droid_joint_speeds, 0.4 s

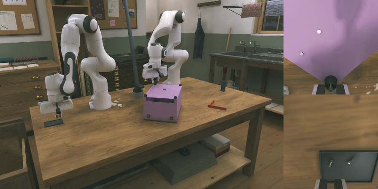R joints -34 14 -28 159 40 10 -96, 171 -701 50, 0 -1 -100, -8 -100 1, 11. L joints 44 -11 16 154 6 36 50, 263 11 191, 0 0 -100, -10 -100 0, 17. Camera 1519 -845 592, -82 48 -32, 51 86 -3

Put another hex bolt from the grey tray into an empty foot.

[0.00, 0.00, 0.00, 0.00, 0.00, 0.00, 0.00, 0.87, 0.01, -0.14, -0.01, -0.04, 0.03, 0.18, -0.03, 0.79]
